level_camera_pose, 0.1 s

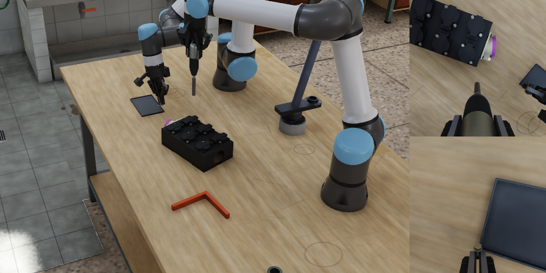R -153 1126 1960, 16 98 -15, -59 22 78, 3. L -22 870 1856, -1 100 -2, -89 0 46, 34. Camera 1946, 1 55 83, 100 -2 0
R462782740516598485441522578003 L494718714499600498411500546034

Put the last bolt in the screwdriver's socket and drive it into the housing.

R463781739524596484432529568000 L494717714499600498411500546024
